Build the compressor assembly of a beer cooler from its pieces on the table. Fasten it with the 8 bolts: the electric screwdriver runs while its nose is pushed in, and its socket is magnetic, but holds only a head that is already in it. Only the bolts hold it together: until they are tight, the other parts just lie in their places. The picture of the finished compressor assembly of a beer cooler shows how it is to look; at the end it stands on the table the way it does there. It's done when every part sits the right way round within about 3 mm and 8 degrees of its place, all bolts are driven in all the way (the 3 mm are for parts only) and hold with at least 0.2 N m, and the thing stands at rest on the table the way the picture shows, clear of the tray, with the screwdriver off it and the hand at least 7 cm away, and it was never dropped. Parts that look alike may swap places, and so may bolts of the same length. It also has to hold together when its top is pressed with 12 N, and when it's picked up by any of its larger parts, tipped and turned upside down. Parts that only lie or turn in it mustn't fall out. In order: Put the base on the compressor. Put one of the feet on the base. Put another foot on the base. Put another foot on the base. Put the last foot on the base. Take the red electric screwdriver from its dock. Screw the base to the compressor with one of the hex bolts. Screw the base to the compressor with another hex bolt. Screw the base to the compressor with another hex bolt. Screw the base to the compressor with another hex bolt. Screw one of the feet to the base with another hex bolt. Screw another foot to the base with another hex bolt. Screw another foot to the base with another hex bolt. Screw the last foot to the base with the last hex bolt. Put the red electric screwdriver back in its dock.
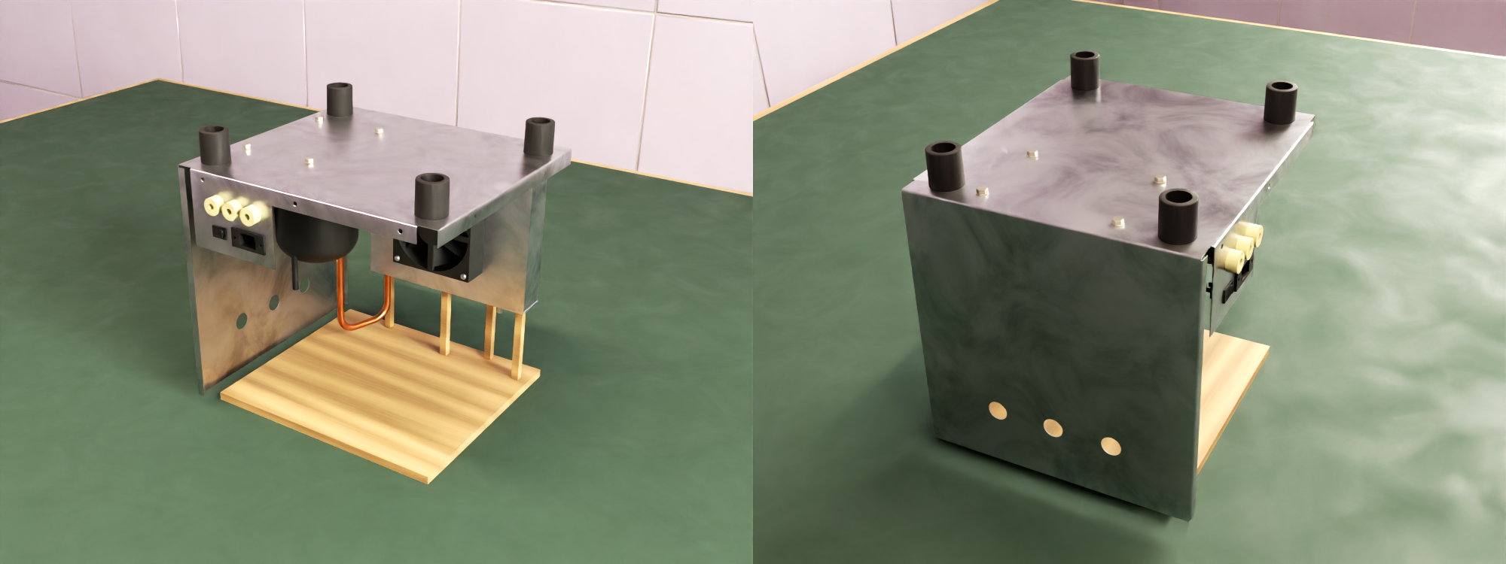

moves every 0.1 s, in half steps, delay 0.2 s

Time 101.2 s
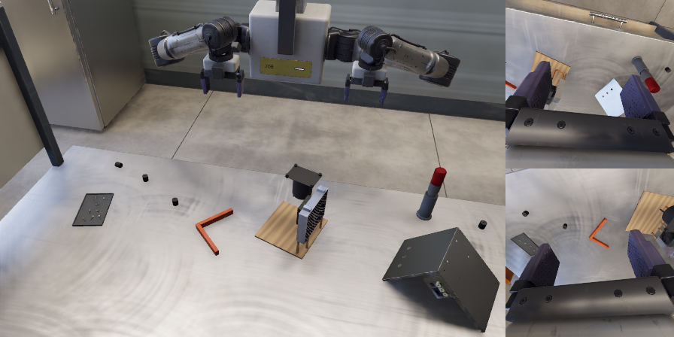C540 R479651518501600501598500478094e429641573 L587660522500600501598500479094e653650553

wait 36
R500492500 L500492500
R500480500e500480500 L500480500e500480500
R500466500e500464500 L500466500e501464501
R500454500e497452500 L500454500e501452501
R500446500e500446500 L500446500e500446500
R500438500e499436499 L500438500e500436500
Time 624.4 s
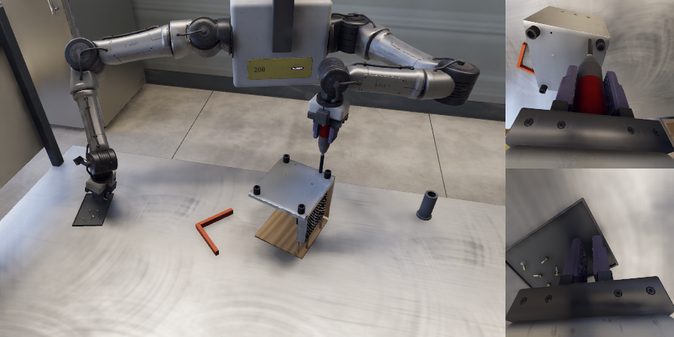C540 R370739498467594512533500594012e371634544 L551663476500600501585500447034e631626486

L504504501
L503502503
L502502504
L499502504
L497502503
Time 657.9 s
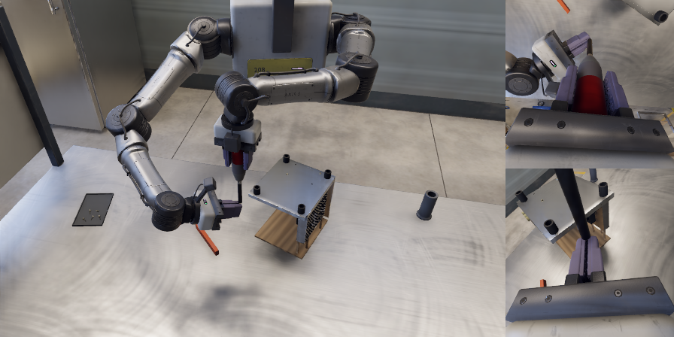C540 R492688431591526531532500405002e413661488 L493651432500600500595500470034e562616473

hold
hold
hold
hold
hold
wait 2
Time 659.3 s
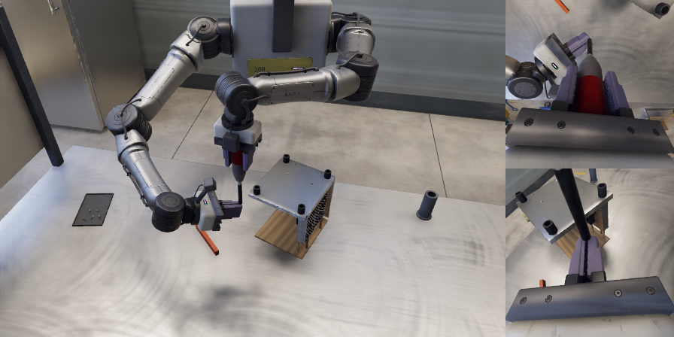C540 R492687430591526532533500406002e413661488 L494651432500600499594500465034e563615473

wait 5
R500500500
R499498504
L499498501
R499498501500500500515
R499498499500500500508
hold
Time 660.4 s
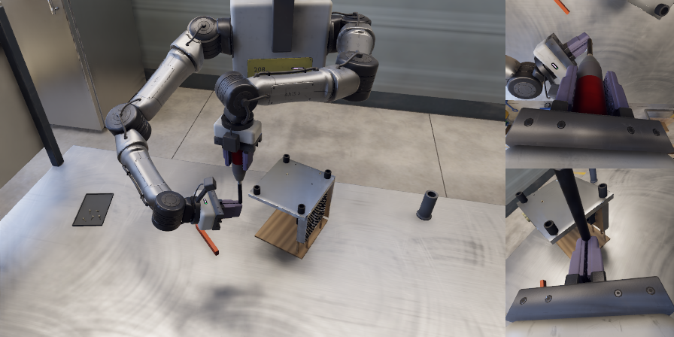C540 R492687431591526531532500405002e413661488 L493651432500600500594500465034e562615473

hold
R500500500
R496504499
R490512496
R489514498
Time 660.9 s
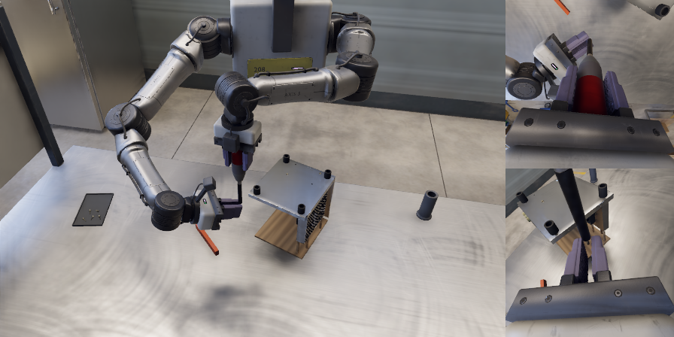C540 R492687431591526531532500405010e413660488 L493651432500600500594500465034e562615473

hold
R499502499
hold
hold
hold
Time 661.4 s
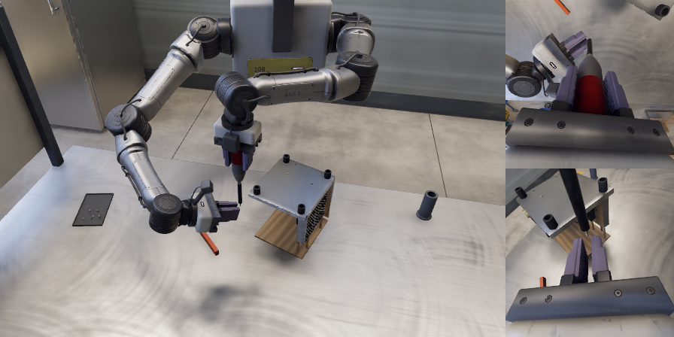C540 R490689431591526531533500405010e413661488 L493651432500600500594500465034e562615473

hold
hold
hold
hold
hold
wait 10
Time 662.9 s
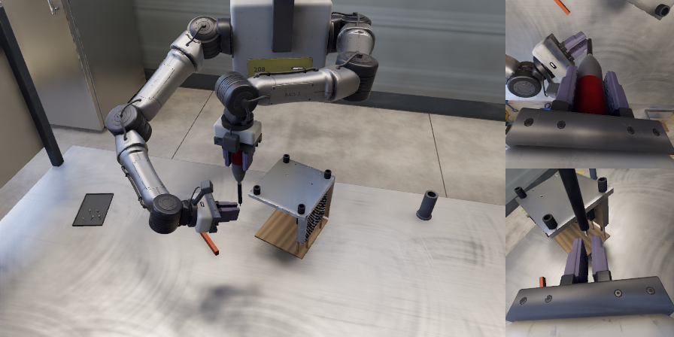C540 R490689431591526531533500405010e413661488 L493651432500600500594500465034e562615473

hold
hold
hold
hold
hold
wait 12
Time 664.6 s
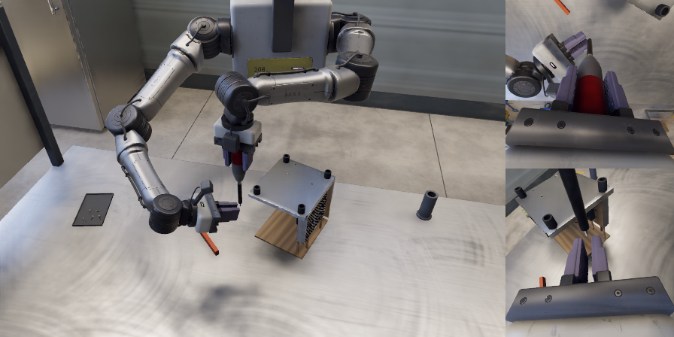C540 R490689431591526531533500405010e413661488 L493651432500600500594500465034e562615473

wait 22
R493504499 L506494503
R477516498494496500500 L519488515
R459524503489490500500 L538486527
R447524513480482501500 L557492536
R437520521473478502500 L571498541
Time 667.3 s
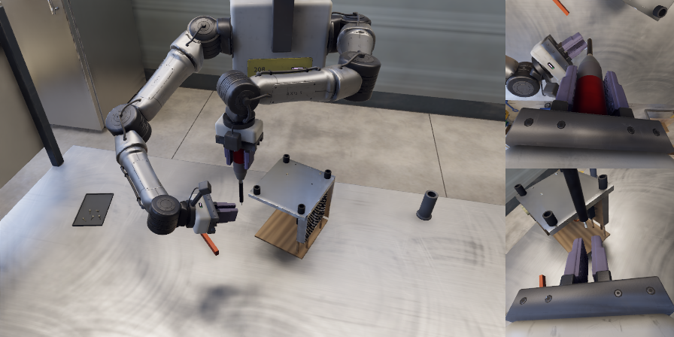C540 R488690430591527532533499406010e413662489 L495650433500600500594500465034e565615473

R439518522472476504500 L575500545
R440520521473476502500 L574500547
R439520522472474501500e478486512 L575502548
R436520522470474503500 L577502549
R436520522470474503500 L578500551e590502518
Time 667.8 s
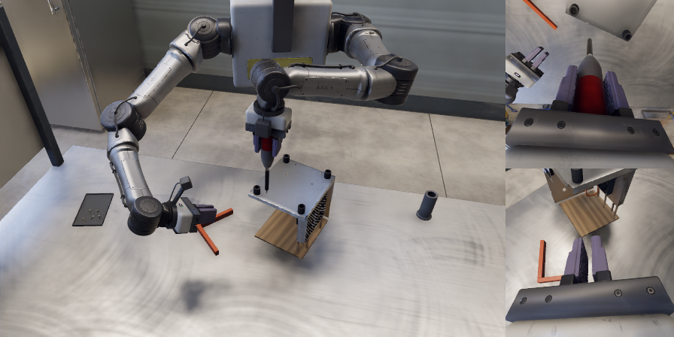C540 R473696435583537541551479416010e408661492 L513649444500600500594500465034e588617472

R437522524473476502500 L577498552
R437520524473476502500 L576498551
R437520521472476504500 L571504550
R440518521470474503500 L566510547
R443520521472474501500 L554520536
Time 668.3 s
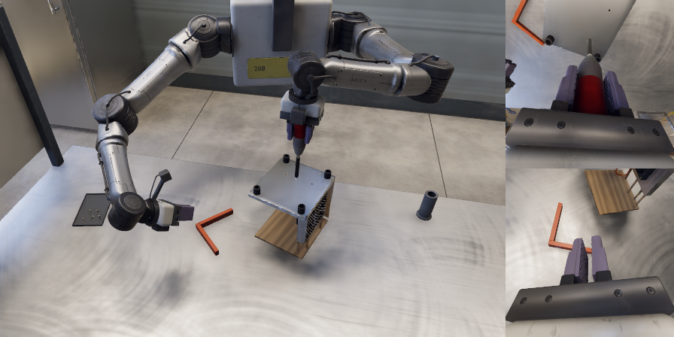C540 R458701441573549547566463435010e401657497 L531649456500600499594500465034e611619476

R440522524472474501500 L529530519
R436522522473476502504 L507534504
R433520520472476504500 L499528499
R436518519470476503500 L499518499
R440520521472476501500 L501508499
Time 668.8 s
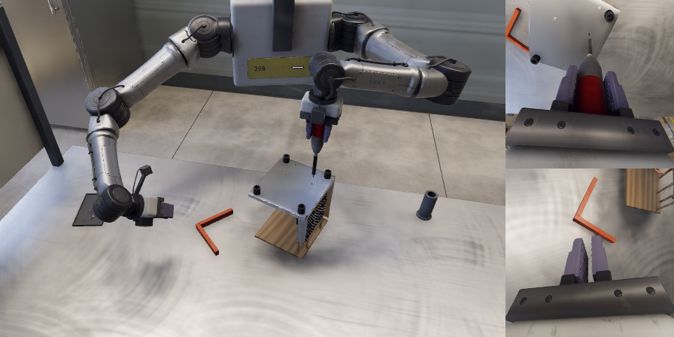C540 R440707448560565547580450467010e394655503 L544655464500600500594500465034e622623481

R440520521472476501500 L500502500
R437518518472476504500
R437518518472476504500
R434520518470474503500
R434520518472474501503
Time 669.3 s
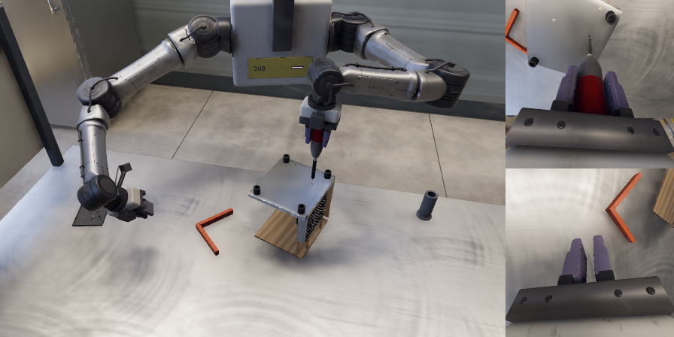C540 R424712453548578540585448499014e387652512 L544658464500600500594500465034e622625481

R433520520472476501500e473478535
R434520518470476503500 Le501494501
R440518518470476503495e476480538 L500498500
R443518518473476502500
R440516518472476501500
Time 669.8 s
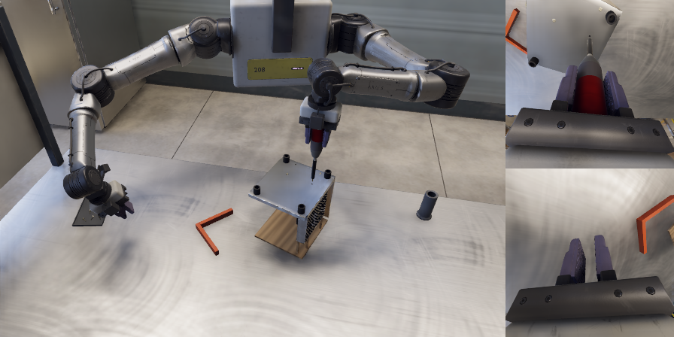C540 R408716458539587529583453529017e380648523 L544658464500600500594500465034e622625481

R438522519470476503500
R438516519470476503500
R438516517472476504500
R438516514472476504500
R440516515472476501500
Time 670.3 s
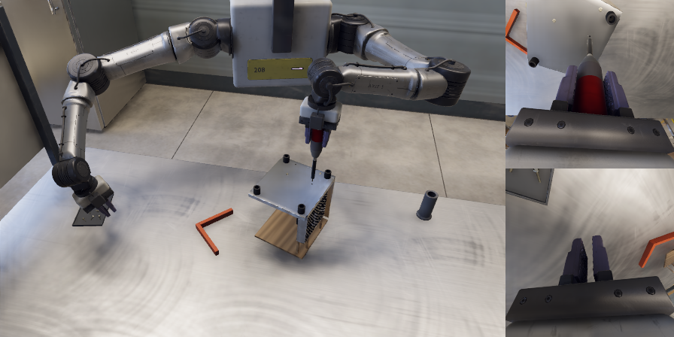C540 R390722464531594511573469561011e375642532 L544658464500600500594500465034e623623481

R440516518472476501500
R441516516470476503500
R441516516470476503500
R448522515476478502500
R466530510485486502500
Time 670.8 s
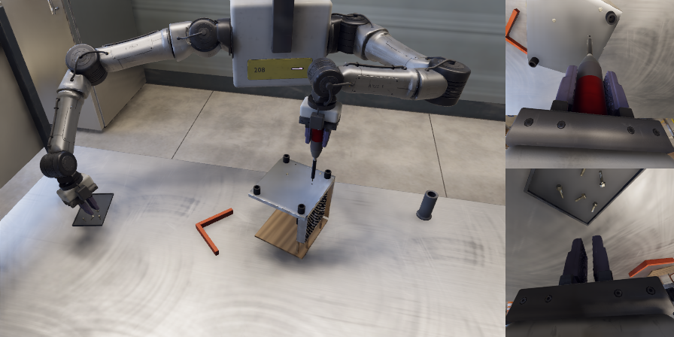C540 R374726469528596493558489581011e373638540 L544658464500600500594500465034e623623481

R486532503492494500500
R497520500
hold
R500500500
hold
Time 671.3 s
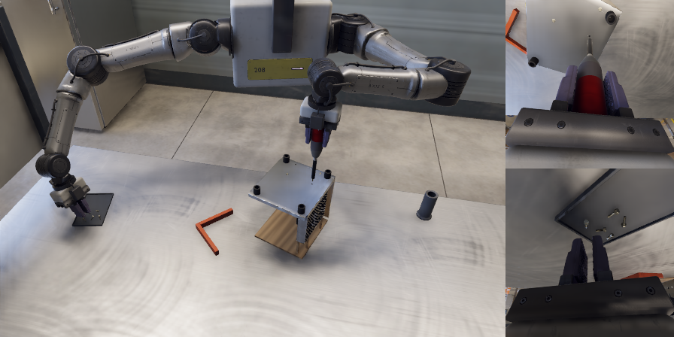C540 R367732471529594483548501588011e373640540 L544658464500600500594500465034e623623481

hold
hold
hold
hold
hold
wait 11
